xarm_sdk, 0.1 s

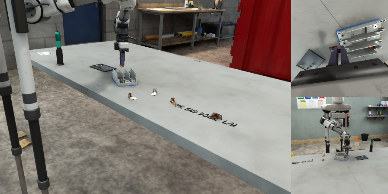R 691 -2 840, 0 0 -100, -46 -89 0, 9. Base. Camera -193 -1081 1210, 65 65 -38, 72 -69 4
arm.set_servo_cartesian([690.5, -2.0, 839.8, -180.0, -0.1, -27.2])
arm.set_gripper_position(72)
base.move(0.0, 0.0, 0.0)

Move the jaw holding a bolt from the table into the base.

arm.set_servo_cartesian([670.0, -31.1, 854.8, -180.0, -0.1, -25.2])
arm.set_gripper_position(0)
base.move(0.0, -0.1, 0.0)
